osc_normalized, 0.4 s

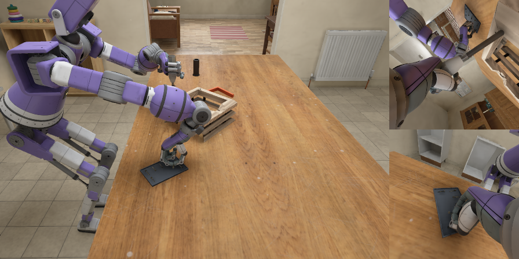R 545 -389 10, 4 -26 -96, -100 4 -5, 0, tips 17 39 106, 19 52 108, 7 43 70, -10 41 62. L 596 -75 252, 96 -27 -6, 27 96 4, 0, tips 36 -65 102, 20 -37 69, 6 -36 68, -9 -32 64. Base. Camera 604 -1086 638, 2 83 -56, 100 -2 1

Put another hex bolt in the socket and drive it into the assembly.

[0.000, -0.001, 0.002, 0.000, 0.000, 0.000, 1.00, 0.000, 0.000, 0.000, 0.000, 0.000, 0.000, 0.000, 0.000, 0.000, 0.000, 0.000, 0.000, 0.000, 0.001, 0.024, 0.000, 0.000, 0.000, 1.00, 0.000, 0.000, 0.000, 0.000, 0.000, 0.000, 0.006, 0.000, 0.000, -0.007, 0.000, 0.000, 0.000, 0.000, 0.000]
